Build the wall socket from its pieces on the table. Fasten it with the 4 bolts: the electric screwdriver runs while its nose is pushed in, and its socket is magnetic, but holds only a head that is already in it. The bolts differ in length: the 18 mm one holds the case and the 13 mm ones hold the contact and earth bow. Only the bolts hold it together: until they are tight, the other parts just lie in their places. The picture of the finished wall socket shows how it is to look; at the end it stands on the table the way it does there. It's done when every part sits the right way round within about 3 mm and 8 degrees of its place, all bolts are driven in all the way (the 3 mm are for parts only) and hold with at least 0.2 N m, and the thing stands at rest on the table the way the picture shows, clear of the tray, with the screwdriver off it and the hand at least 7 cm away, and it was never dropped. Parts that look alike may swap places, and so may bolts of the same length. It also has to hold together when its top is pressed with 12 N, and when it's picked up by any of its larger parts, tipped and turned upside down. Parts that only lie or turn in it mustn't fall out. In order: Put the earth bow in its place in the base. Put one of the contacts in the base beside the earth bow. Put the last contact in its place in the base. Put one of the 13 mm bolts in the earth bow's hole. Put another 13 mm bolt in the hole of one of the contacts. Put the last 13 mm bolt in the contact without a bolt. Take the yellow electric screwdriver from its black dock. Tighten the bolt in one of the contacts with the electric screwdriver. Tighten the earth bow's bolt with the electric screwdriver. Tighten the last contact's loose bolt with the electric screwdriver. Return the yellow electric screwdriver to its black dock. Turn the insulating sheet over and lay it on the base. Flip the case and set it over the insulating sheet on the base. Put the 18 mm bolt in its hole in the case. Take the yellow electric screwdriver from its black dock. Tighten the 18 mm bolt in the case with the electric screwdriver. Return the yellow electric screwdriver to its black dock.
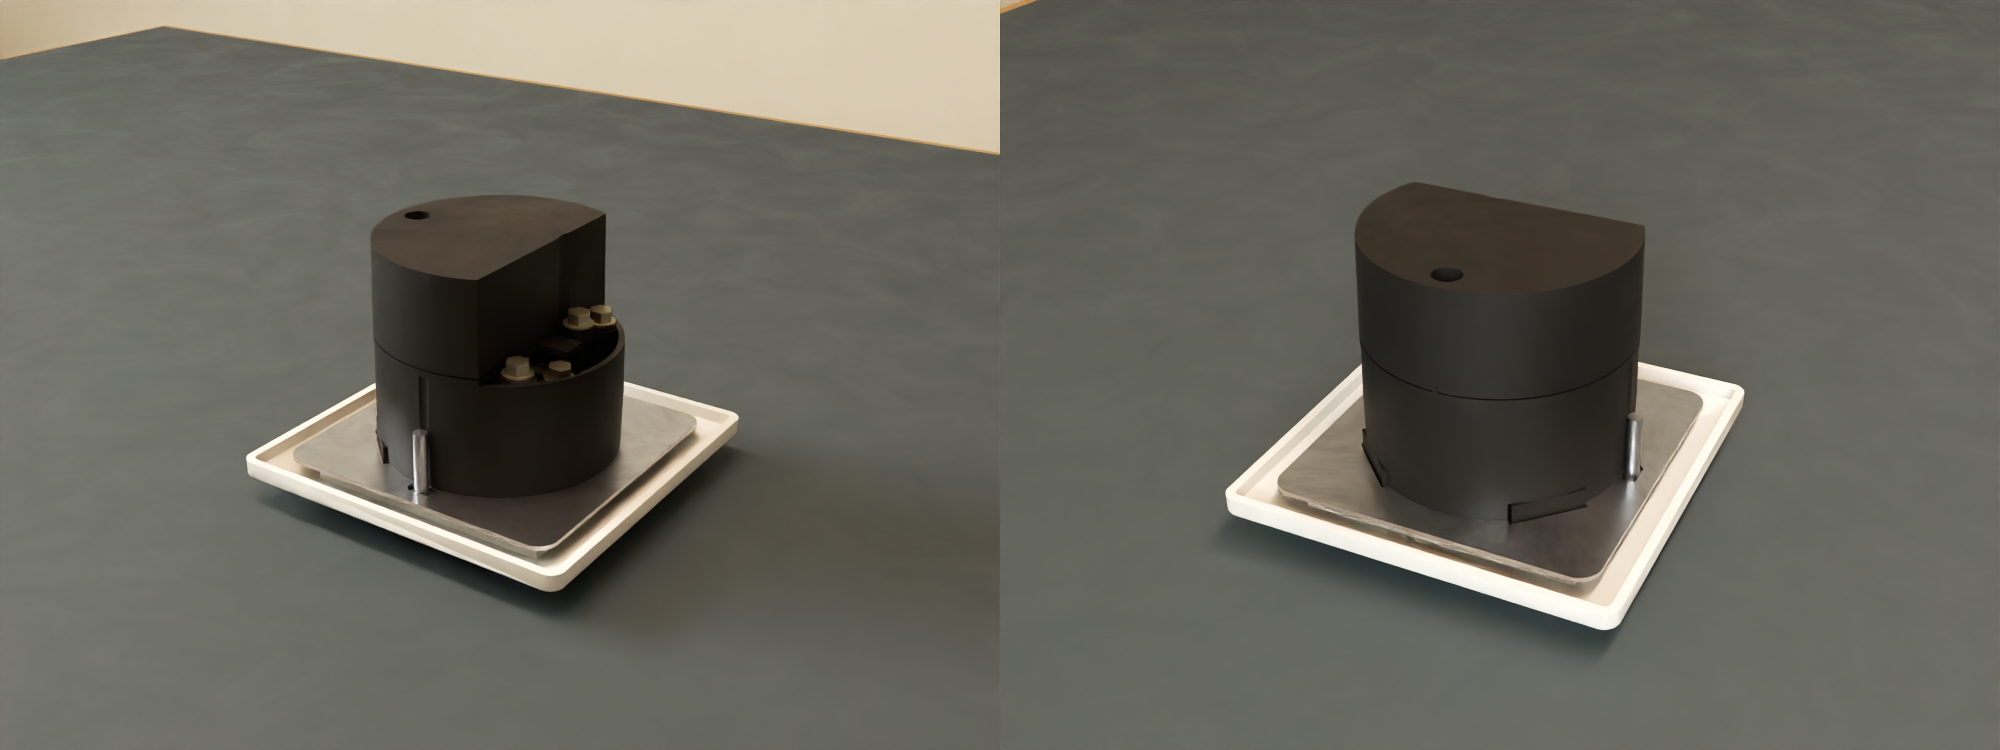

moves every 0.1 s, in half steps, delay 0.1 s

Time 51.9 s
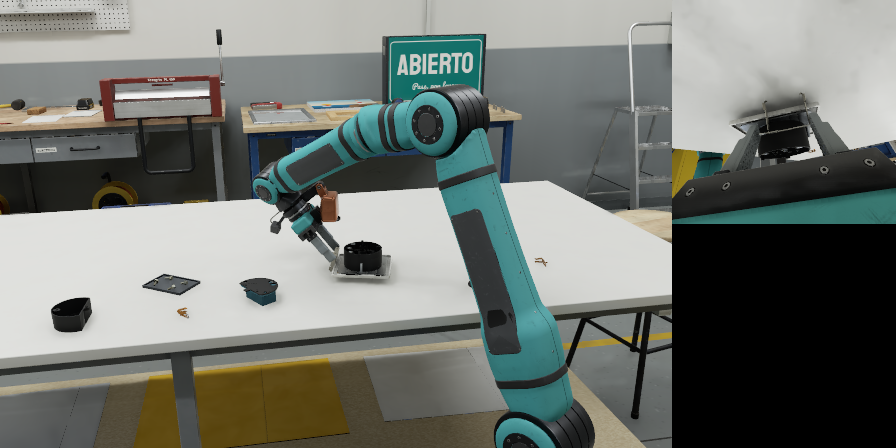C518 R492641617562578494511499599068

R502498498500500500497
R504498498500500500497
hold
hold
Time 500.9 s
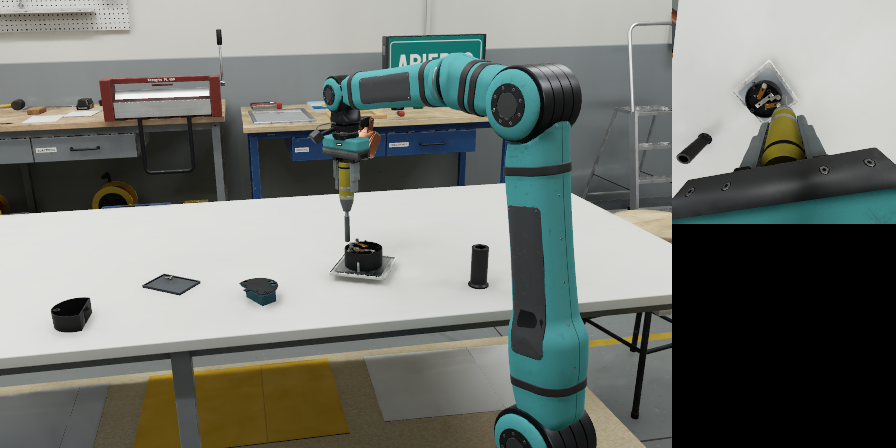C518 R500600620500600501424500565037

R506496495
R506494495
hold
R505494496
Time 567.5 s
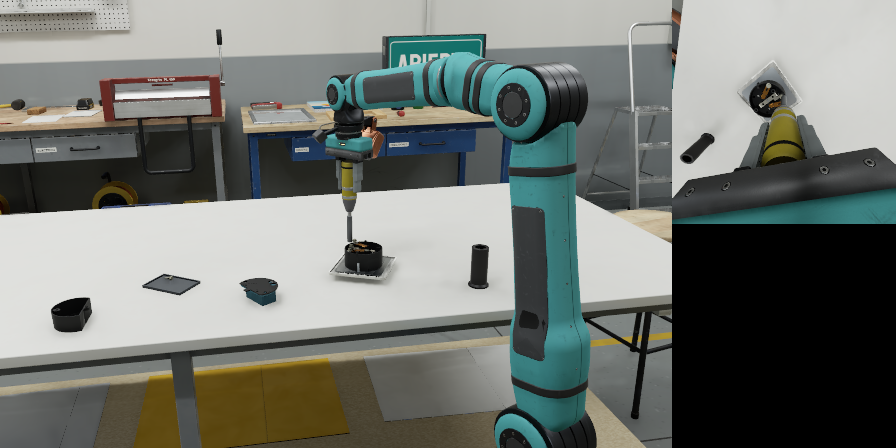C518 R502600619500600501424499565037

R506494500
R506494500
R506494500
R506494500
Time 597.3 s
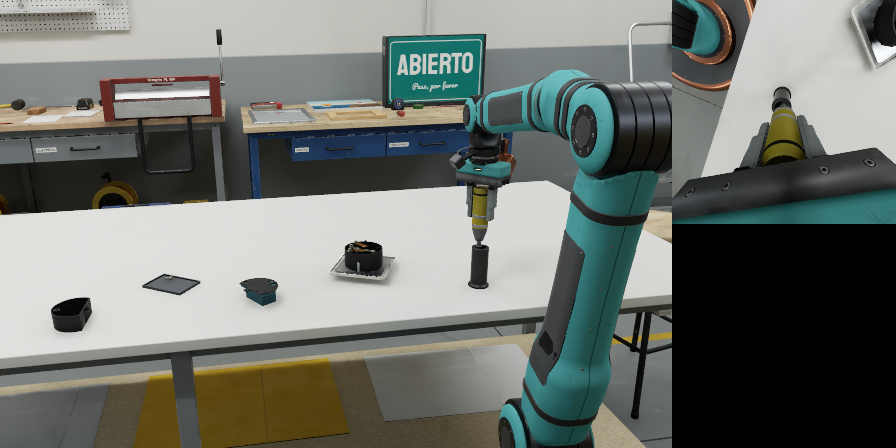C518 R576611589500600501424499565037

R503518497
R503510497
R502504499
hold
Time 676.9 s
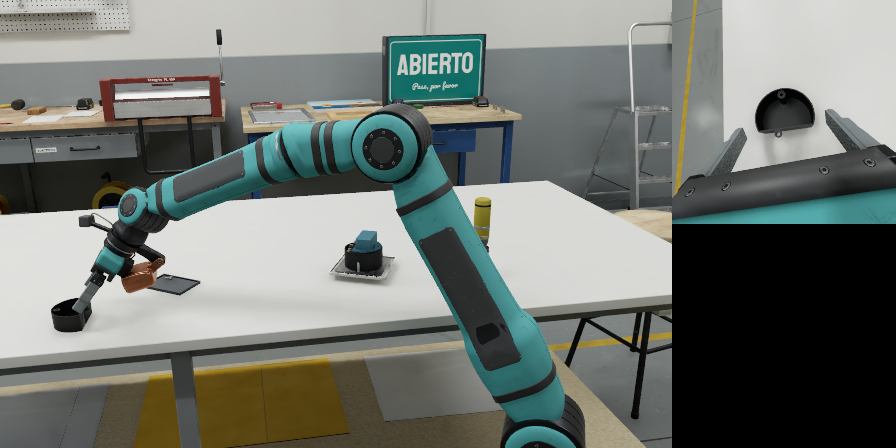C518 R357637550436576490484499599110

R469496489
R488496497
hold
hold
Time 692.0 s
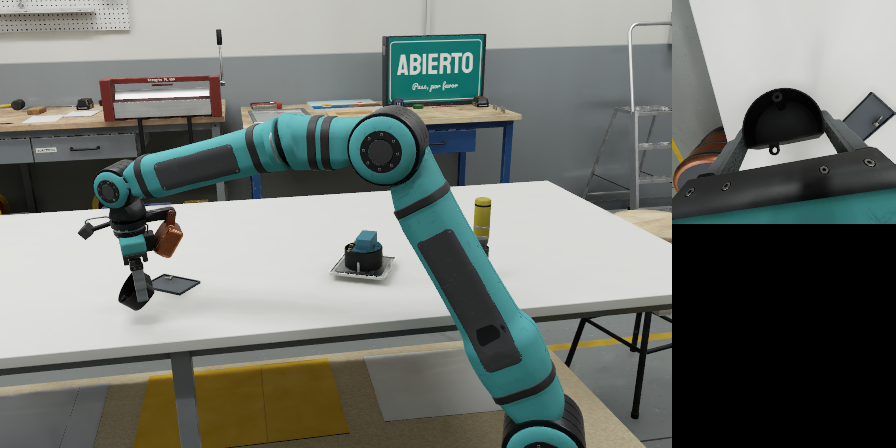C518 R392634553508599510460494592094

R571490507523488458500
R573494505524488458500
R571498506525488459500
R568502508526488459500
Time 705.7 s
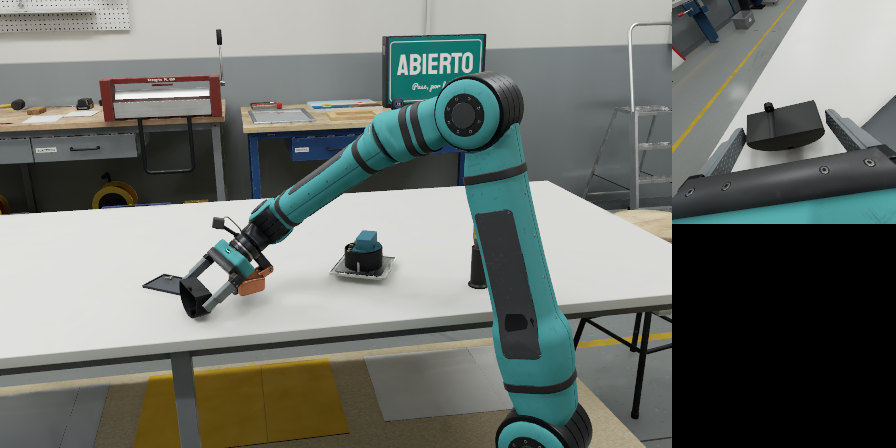C518 R417640555429557459443489582110

hold
R503496500500500500500
R503496500500500500460
R503496500500500500460
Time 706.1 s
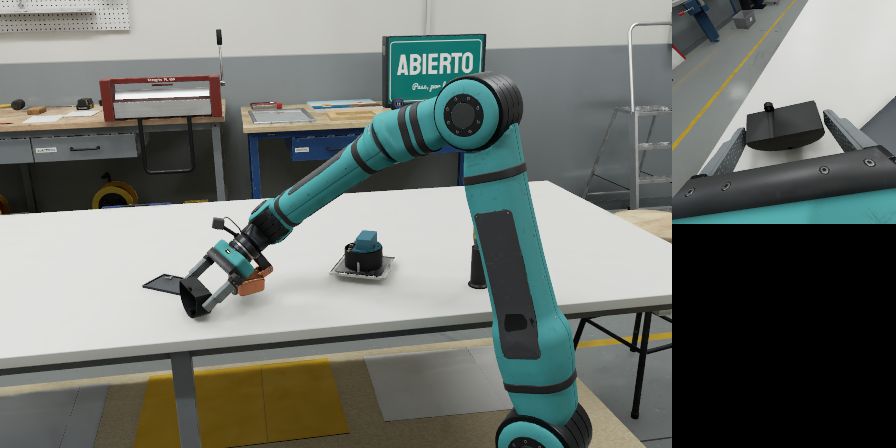C518 R417640556429557458443488581095

R501498498500500500490
R501496498500500500490
R501496498500500500490
R501490498
R501482498
R501470498
R501462498
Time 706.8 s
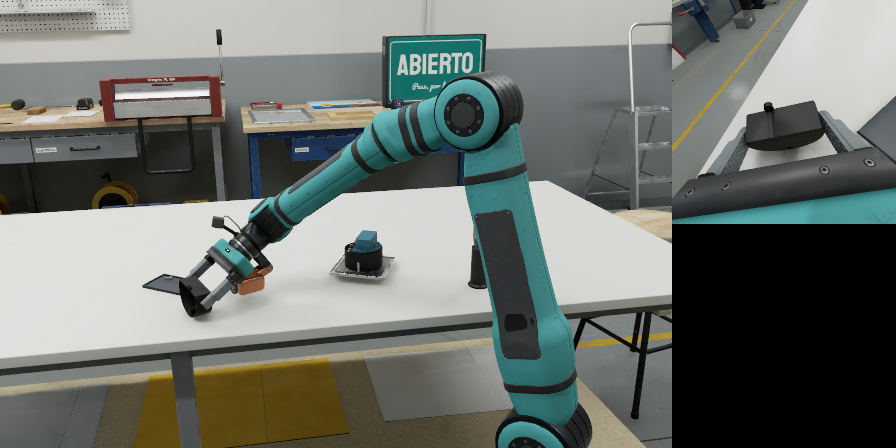C518 R417639556429557458443489581093

R500464500
R502470501
R502480501
R503488500
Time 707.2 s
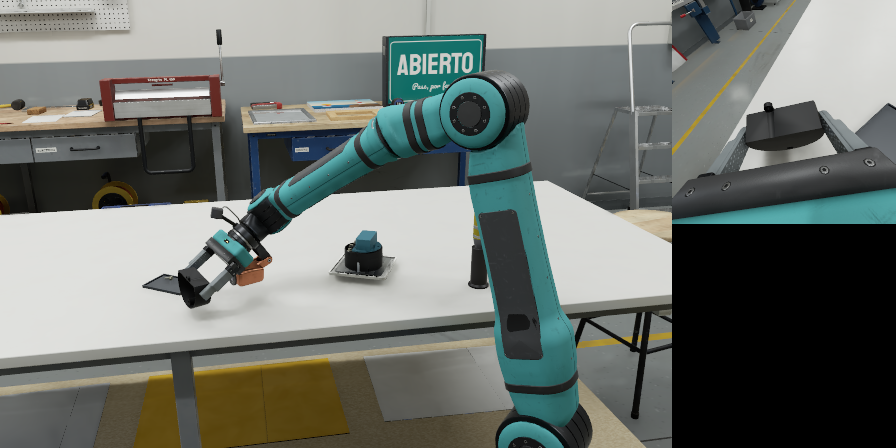C518 R417633556430557458443489581093

hold
hold
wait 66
R504492501501502498500
R513484506503504495500
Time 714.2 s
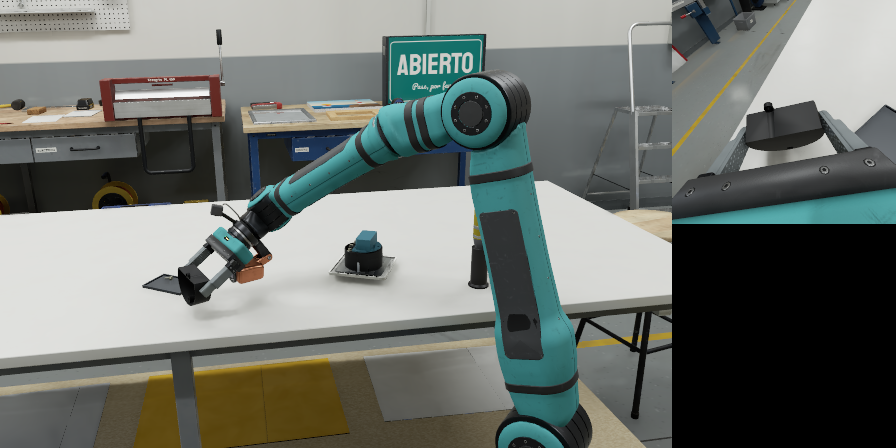C518 R417633556430558459443489581093

R527468517507510490500
R547450530511516481500
R565440539514522473500
R577438547516524468500
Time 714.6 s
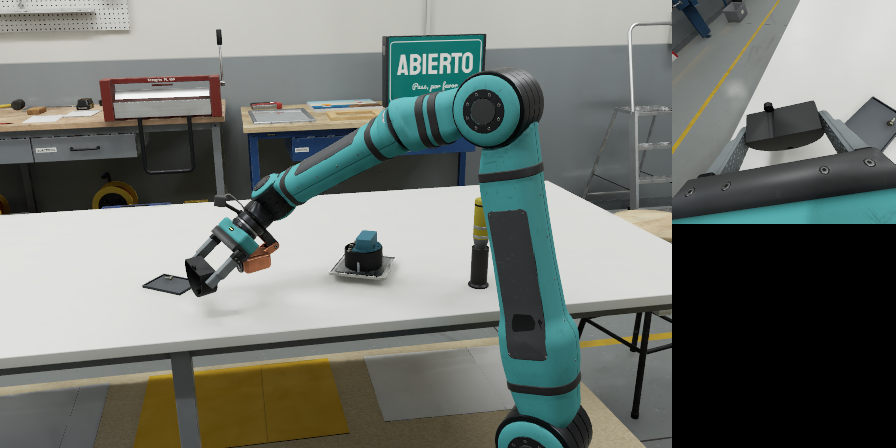C518 R423626560432566467448489585093

R583446553516526465500
R583454556516526463500
R584464556515526463500
R583472554514526462500
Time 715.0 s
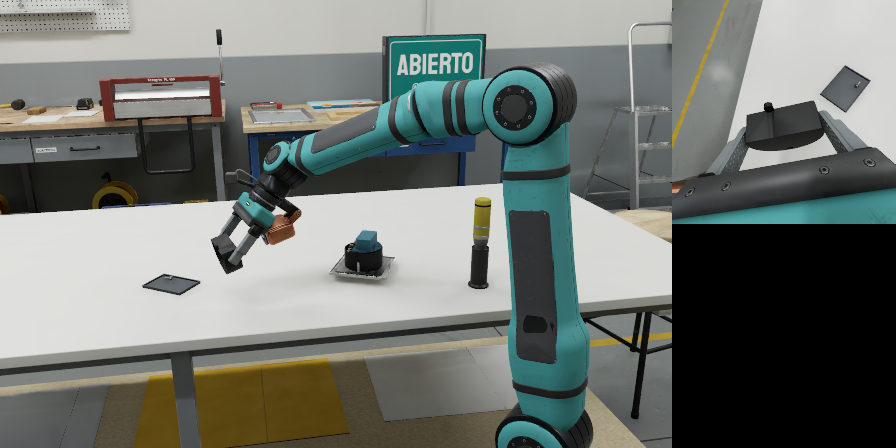C518 R436618569443581483459491591093

R584476553513526462500
R585478552512528460500
R583482552509528459500
R580484550509526459500
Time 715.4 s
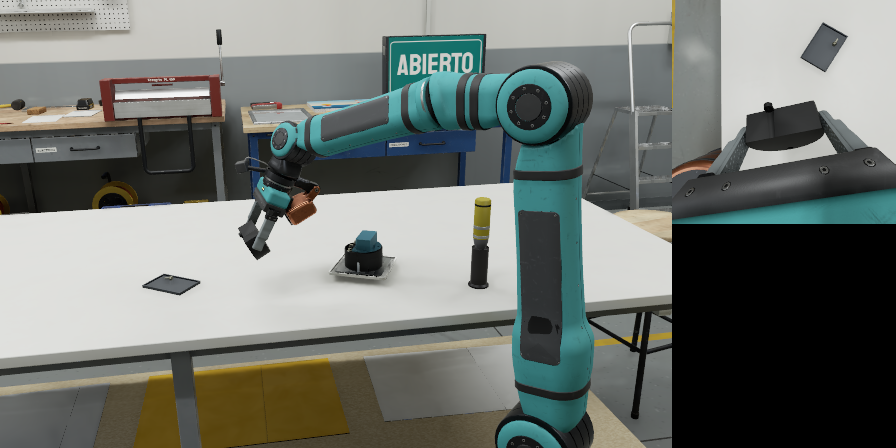C518 R450615578461592496472493596093

R582488549508526459500
R583490548506526458500
R584488547503526458500
R585486548502526458500
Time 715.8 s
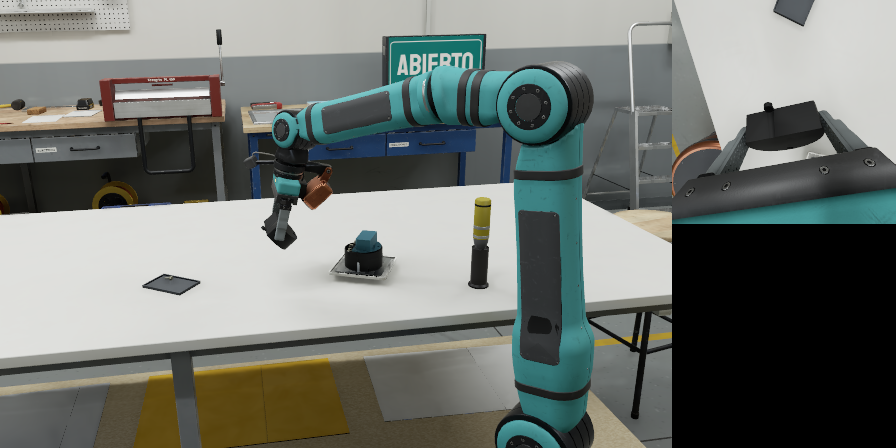C518 R462613585480598503483494598093

R584484549500524458500
R583486548501524458500
R584488549499524458500
R588492546498526458500
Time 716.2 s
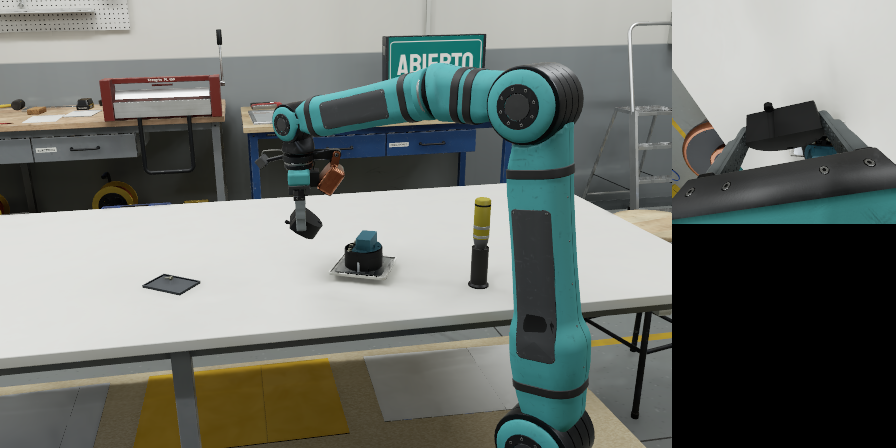C518 R475611593504600504496496600093

R589494545495526458500
R589498542493524458500
R586504541492524458500
R586512540490524459500
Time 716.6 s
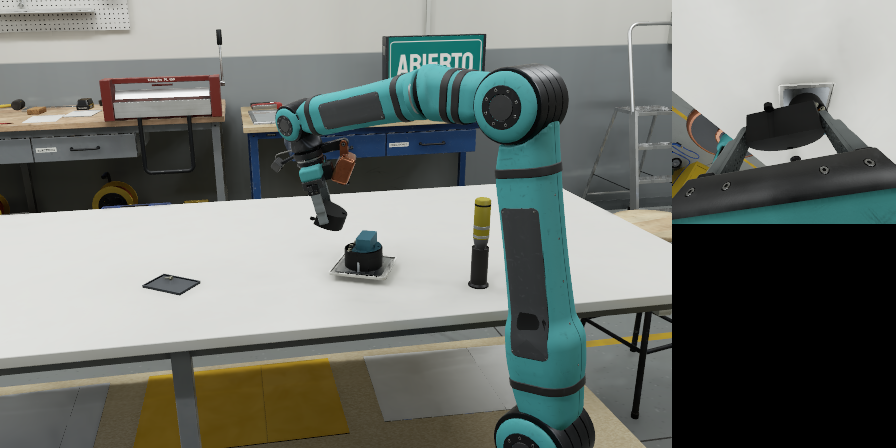C518 R491611602530595498512498599093

R586522542489524459500
R588536543487522459500
R579542538489520463500
R562540527491516471500
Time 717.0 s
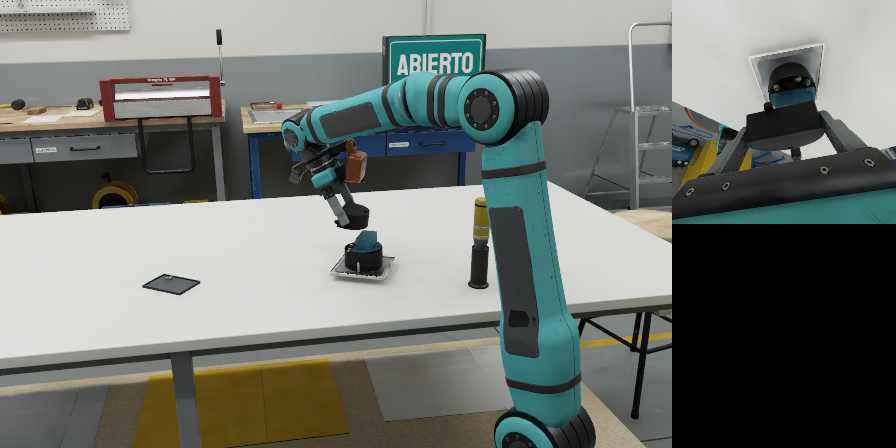C518 R504615608547587489523500597093

R539530517493510481500
R523518506497506488500
R511510501
hold
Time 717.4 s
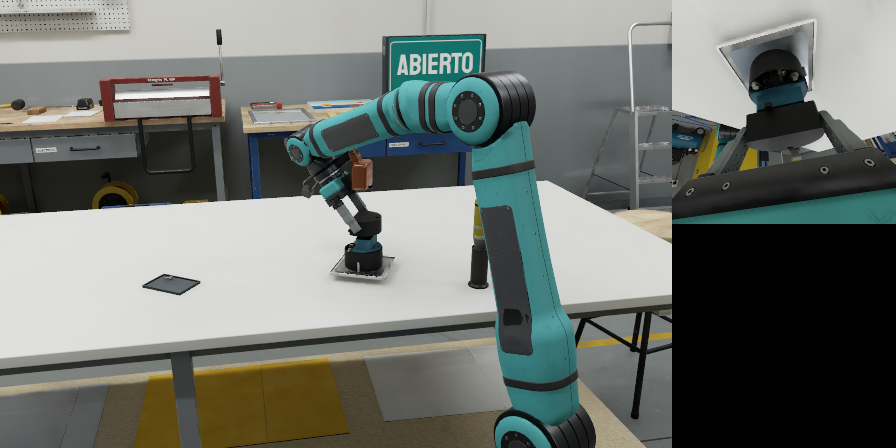C518 R510620611556581482530500595093

hold
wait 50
R503498497
R503502497
R505506496501498502500
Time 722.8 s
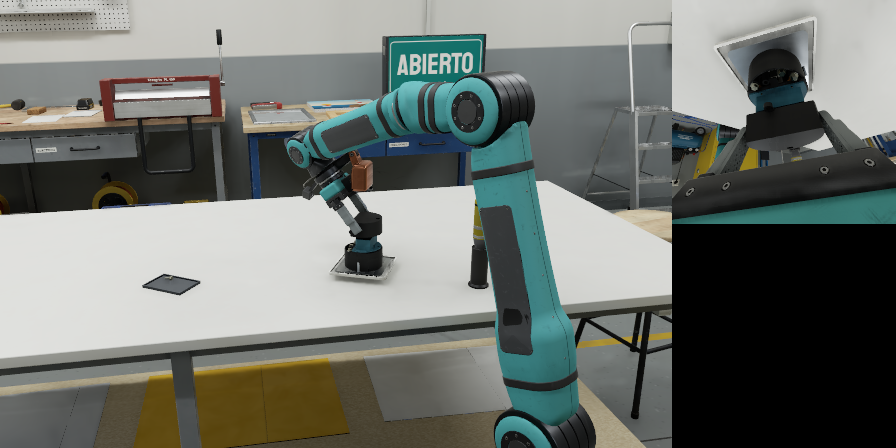C518 R510621611556581482530500595093

R505510496
R505508494
R503506497
R501504498
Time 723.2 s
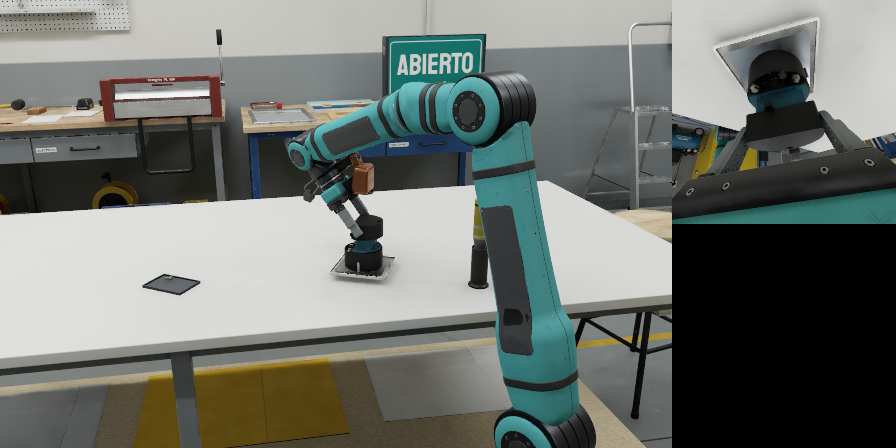C518 R511622611556581483529500596093

R502506499
R501510498
R501512498
R501512498
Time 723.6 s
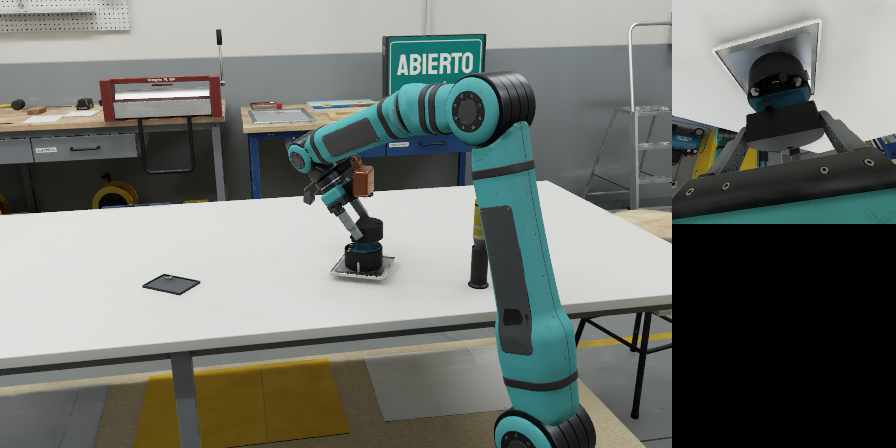C518 R511624611556581483529500596093

R501510498
R501510498
R501512498
R502512499
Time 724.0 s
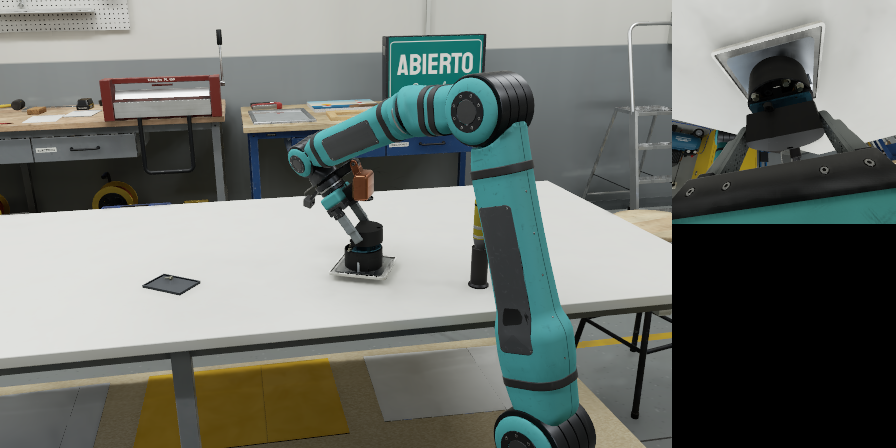C518 R511626611556581483529500596093

R502512499
R502510499
R501508498
R504506499
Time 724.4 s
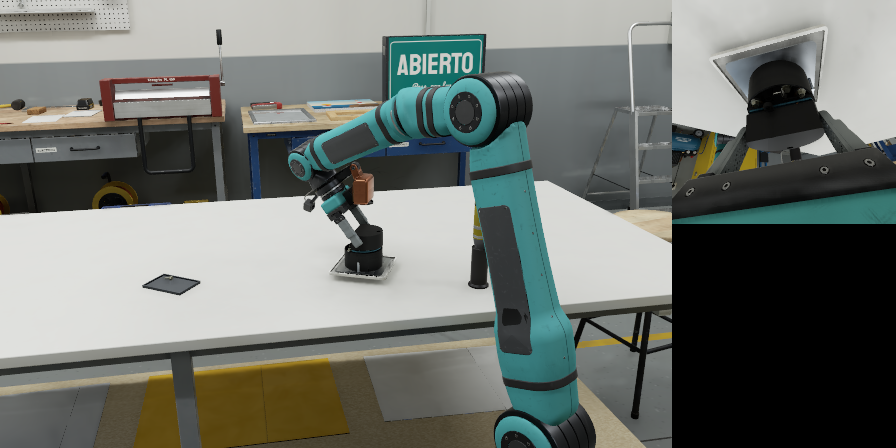C518 R511629611556581483529500596093

R504504499
R504504501
R502496499
hold
hold
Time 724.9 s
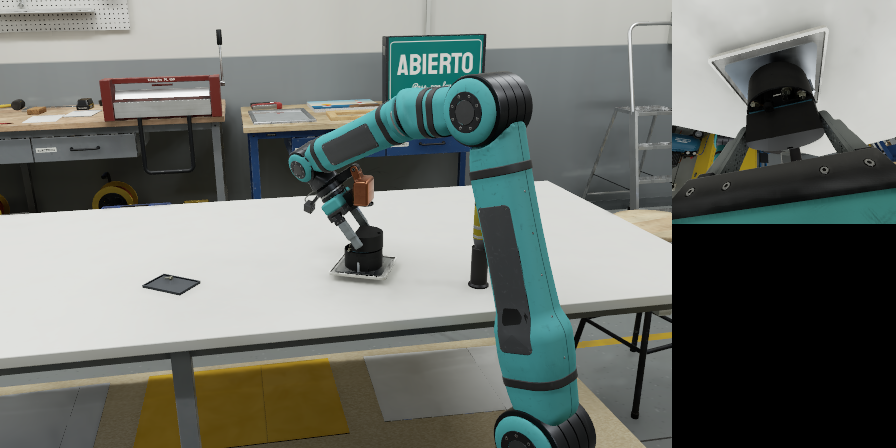C518 R511629611556581483529500596093

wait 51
R504498499
R504500499
hold
R500500500
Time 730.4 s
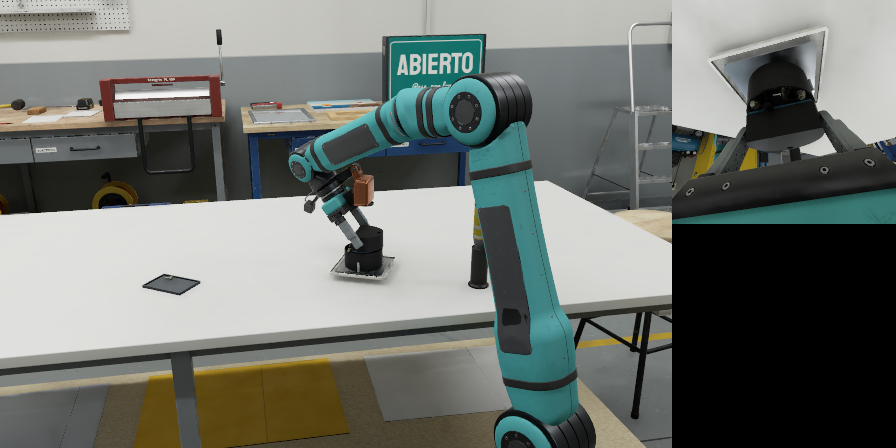C518 R511629611556581483529500596093

hold
hold
R502502499
R502500499
hold
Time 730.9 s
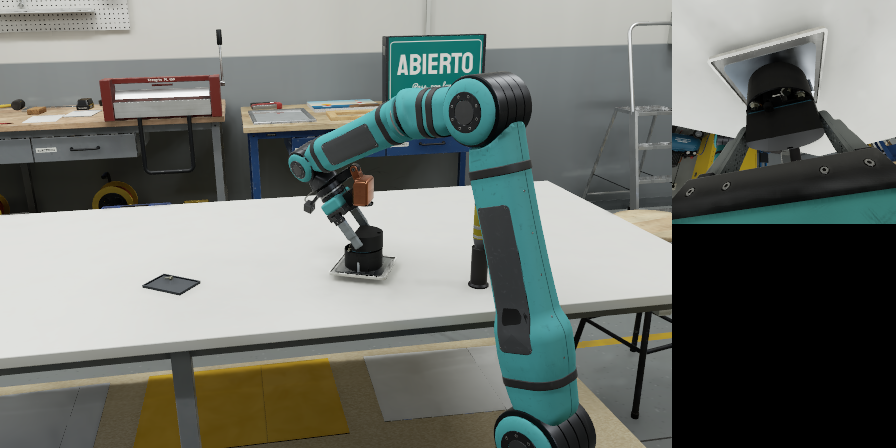C518 R511629611556581483529500596093

hold
hold
R503500497
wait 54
R501500498
hold
R500500500
hold
hold
hold
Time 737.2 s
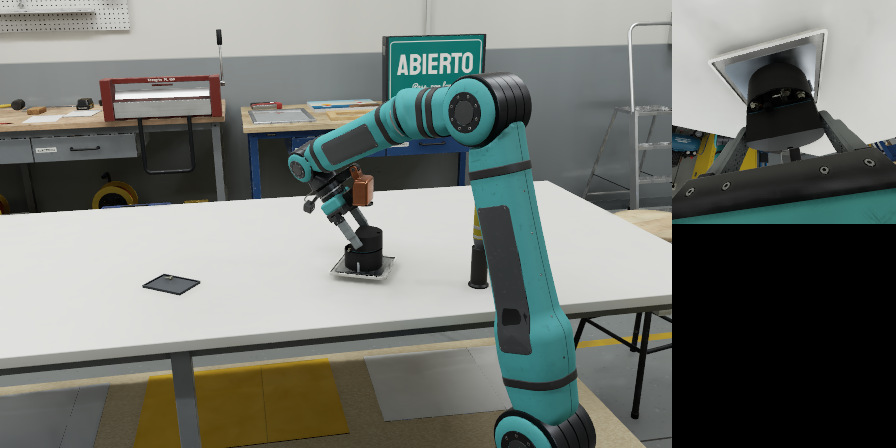C518 R510630611556581483529500596093

R503498497
R503498497
hold
R504498499
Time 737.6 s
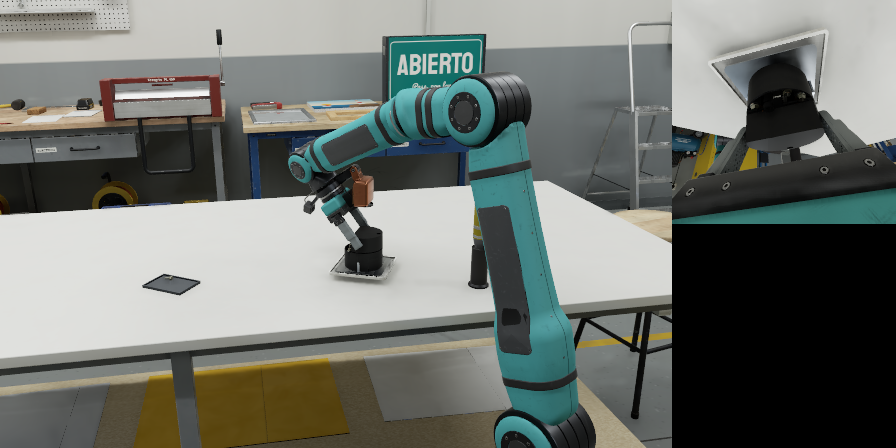C518 R511630611556581483529500596093

R504498499
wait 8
R502498499
hold
R502500499
R501502497
hold
hold
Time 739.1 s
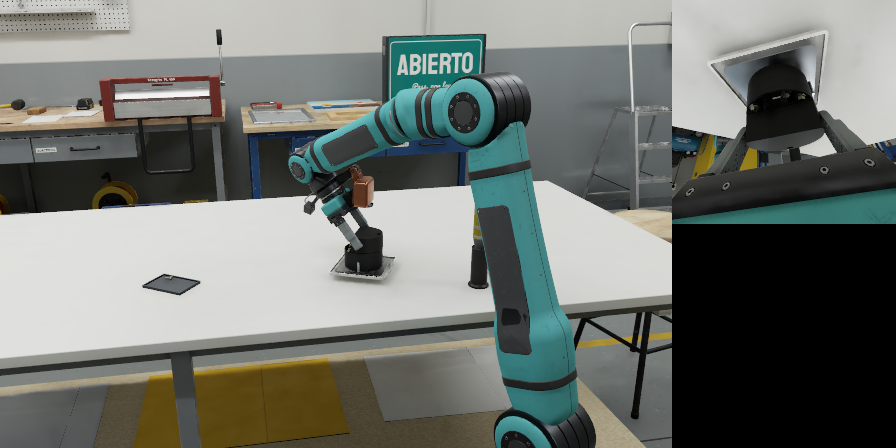C518 R511630611556581483529500596093

R502496499
hold
hold
hold
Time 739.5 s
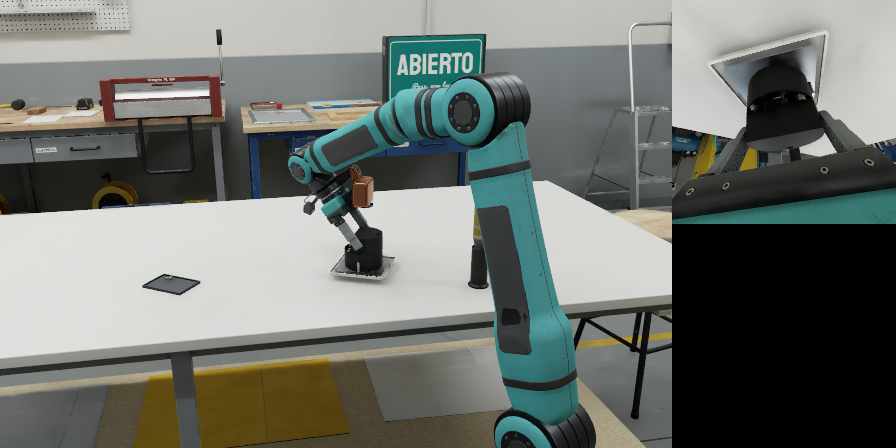C518 R511630611556581483529500596093

hold
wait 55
R501498498500502500514
R501498498500502500512
hold
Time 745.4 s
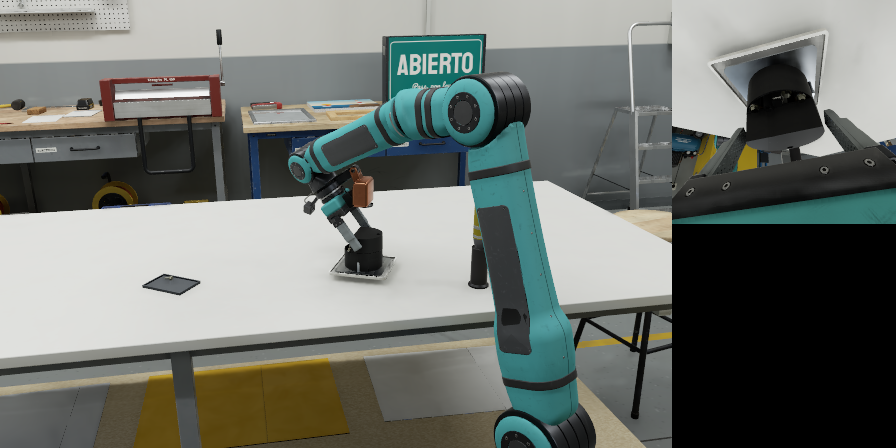C518 R511630611556581483529500596107

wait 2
R502494499
R497486499
R492472501
R488460502
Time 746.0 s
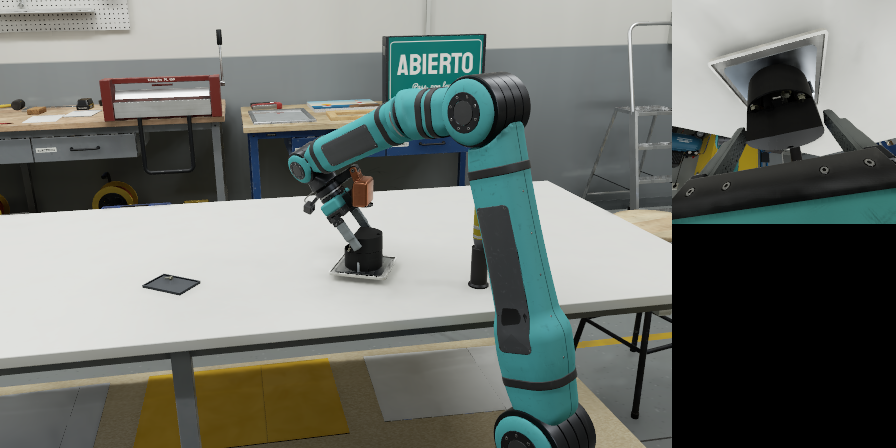C518 R510629611556581482530500595105

R484450503
R482446504
R484454503
R490466501
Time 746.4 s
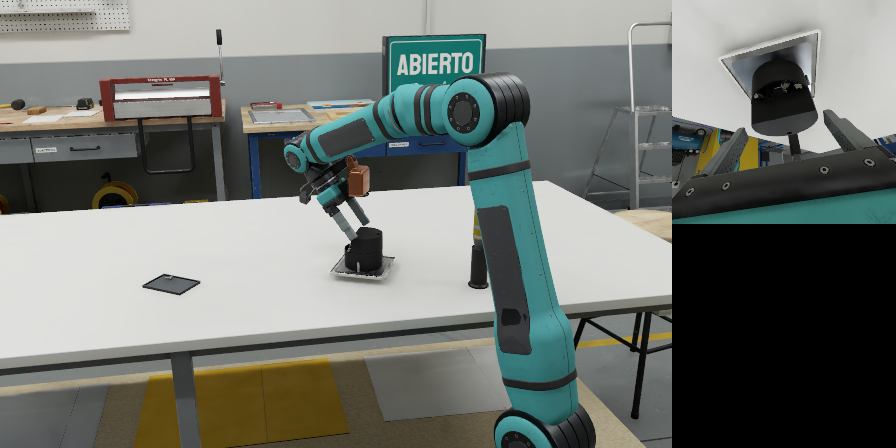C518 R508623612556581482530500595105

R496480501
R500490500
hold
hold
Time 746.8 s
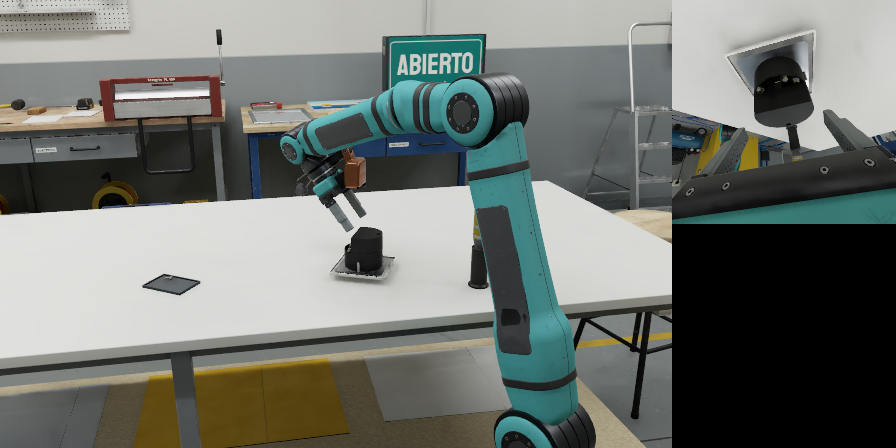C518 R506619612556581482530500595105

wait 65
R499498498500498500460
R495498497501494502460
R485500498501486502460
R471504501502476506460
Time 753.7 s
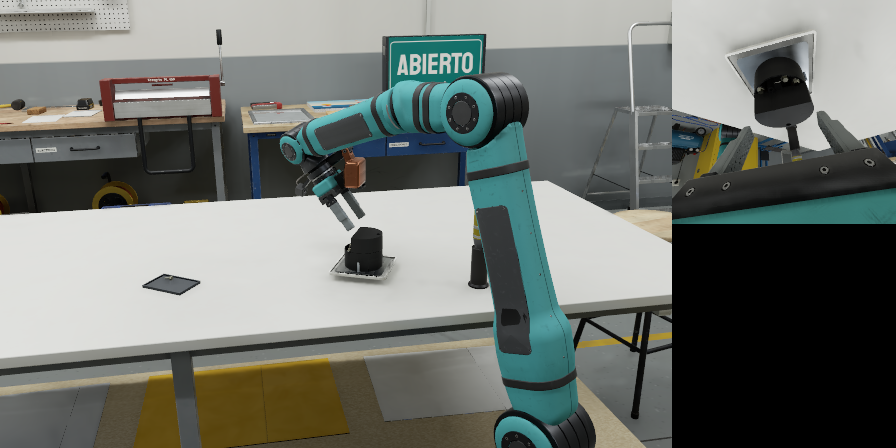C518 R505619612556581483528500596067

R459508501502466508460
R449512502502458510477
R443512501502454510500
R440514501501452510500
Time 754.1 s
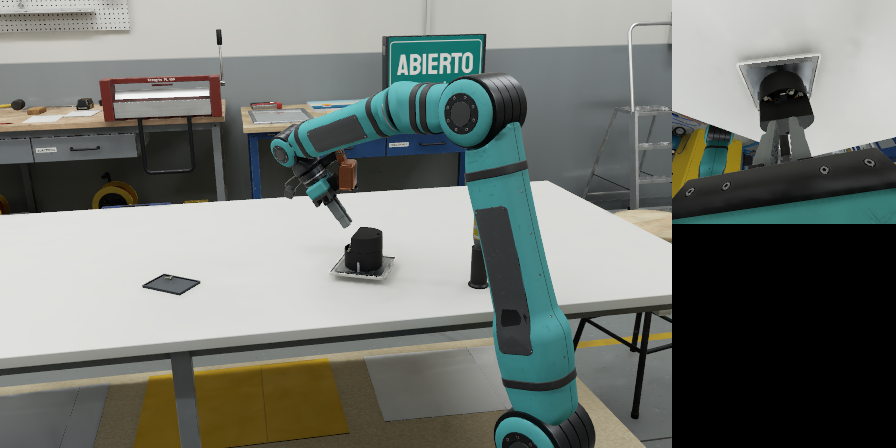C518 R499620612555583493512500599016

R436516501501452510500
R436514499500452510500
R436512496499454510500
R438512496498454512500
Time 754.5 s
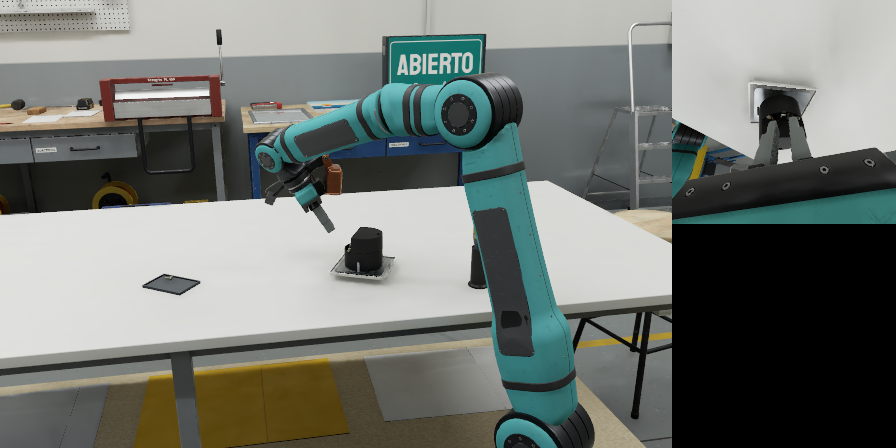C518 R487623613550586510480500598016

R437512496497454512500
R437512496497452511500
R436512495496452509500
R435512497496452509500
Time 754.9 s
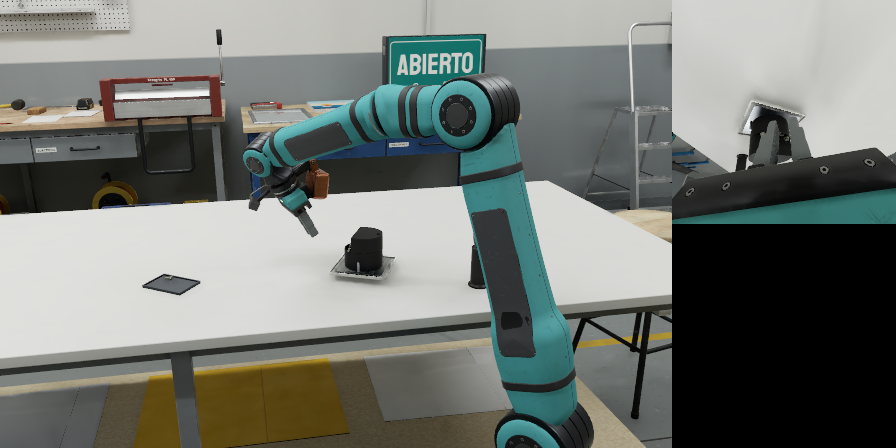C518 R478626613542589519458500591016

R436512497495452509500
R434510495493452510500
R432510494493452510500
R431508493492454509500
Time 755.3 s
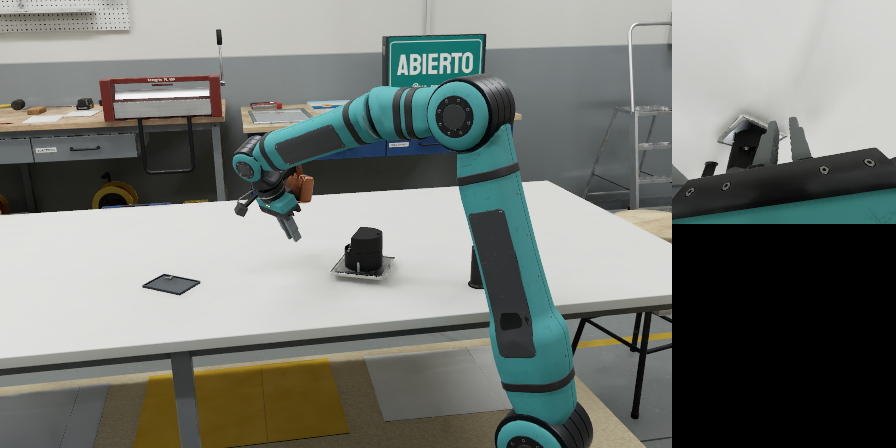C518 R466628612531591526434501575016

R431510493493454507500
R432510493494454508500
R432512494493452508500
R435512492493452507500
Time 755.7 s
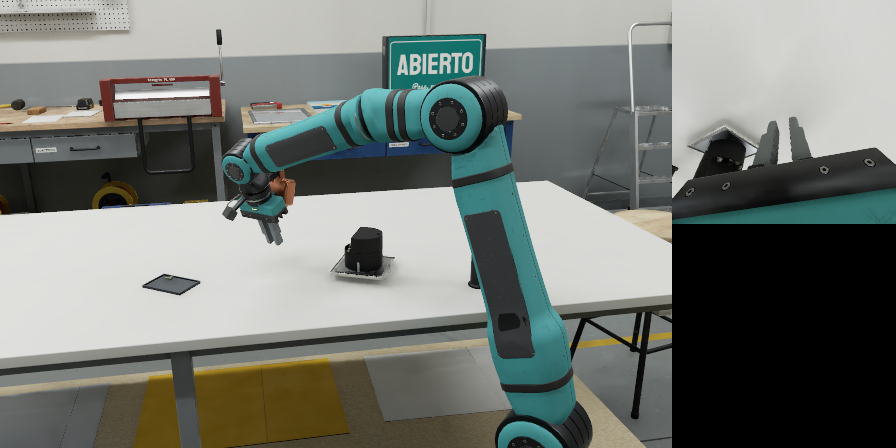C518 R454630611520594529416501555016

R435512491491452505500
R436510490491452504500
R436510490491452504500
R438510490490454503500
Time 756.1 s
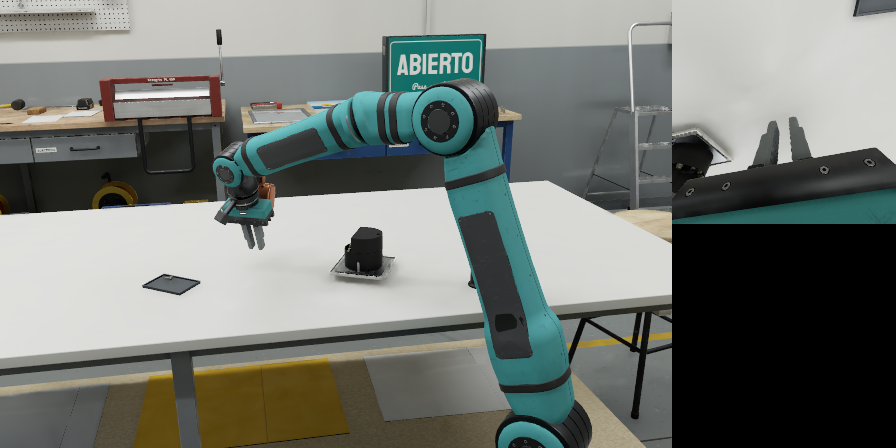C518 R443633610509595528404501529016

R440510489490454502500
R442510489488454502500
R441508489490452503500
R440510489490452502500
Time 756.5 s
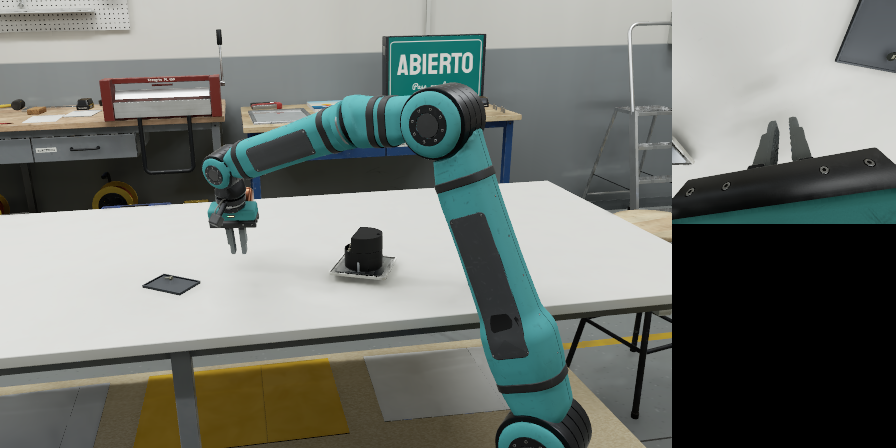C518 R432635609501597524400501502016

R438510489490452500500
R439508491490454499500
R438510492490454498500
R437508494490454497500
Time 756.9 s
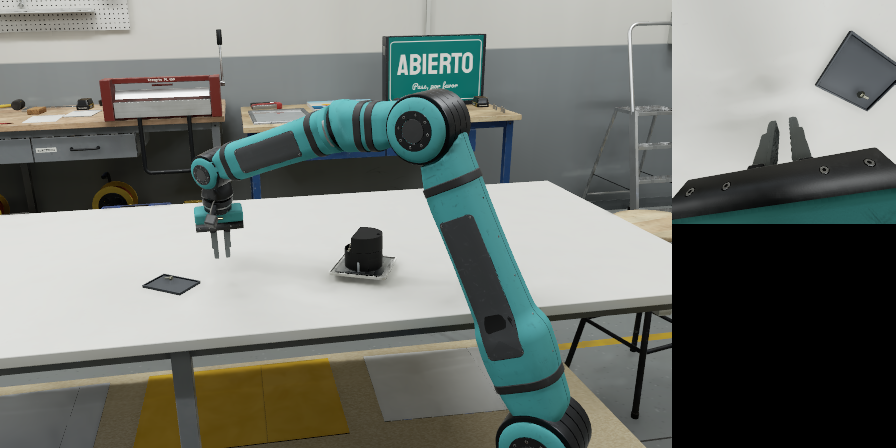C518 R422637607496598517403501474016

R439510492491452497500
R440510493491452496500
R442510491491452496500
R441510490491454495500
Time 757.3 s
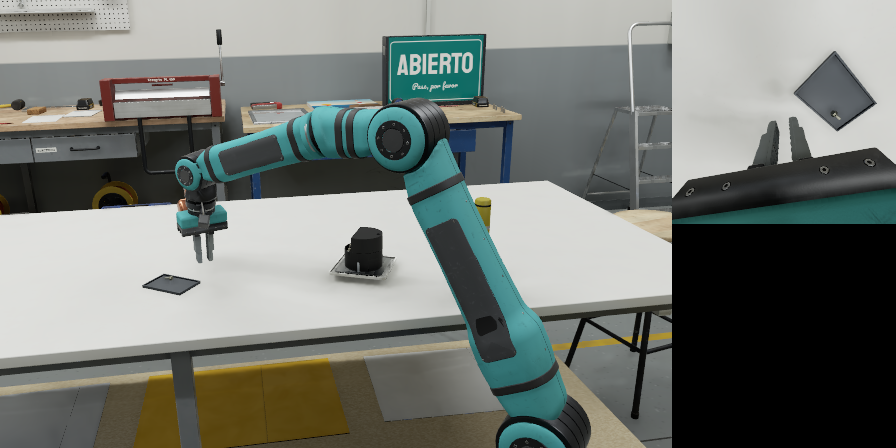C518 R411639606494599511414501449016

R439512489492454494500
R440510488492454494500
R441510487494454495500
R447508487494454494500
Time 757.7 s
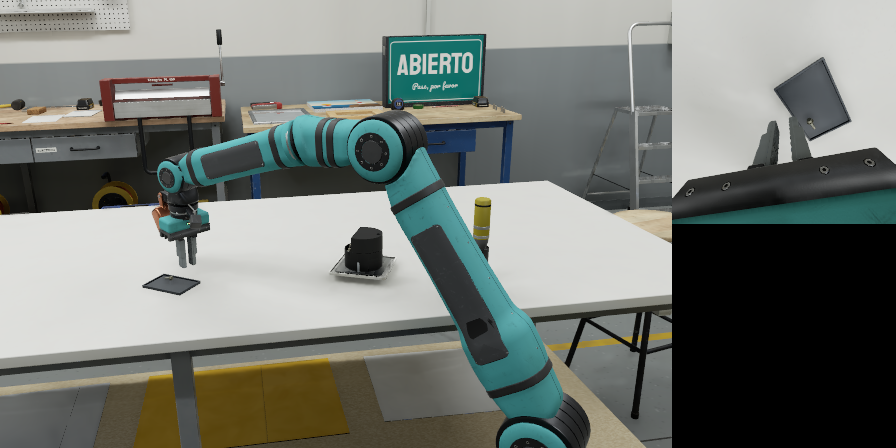C518 R399642605497600504434501425016

R453508490495458494500
R464506494495466496500
R475502494496476498500
R488498495
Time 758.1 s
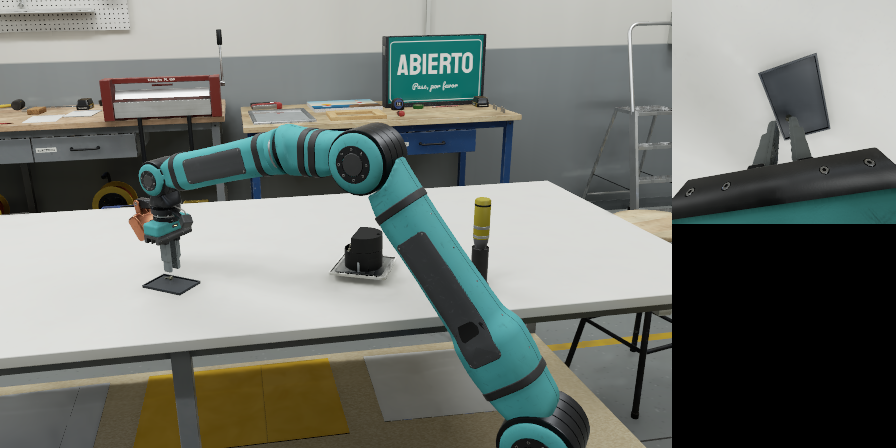C518 R391644603500600500453500412016

hold
hold
R499498498500500500500
hold
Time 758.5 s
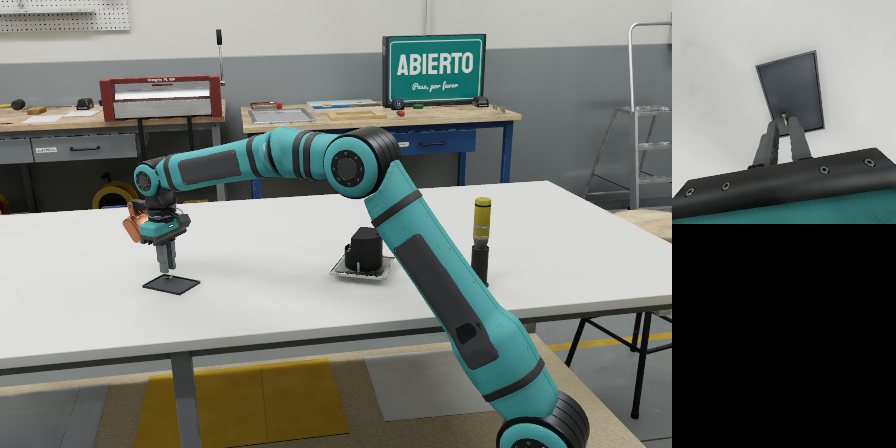C518 R390644603500600500456500410016

hold
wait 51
R502498499
R502502499
R501508497
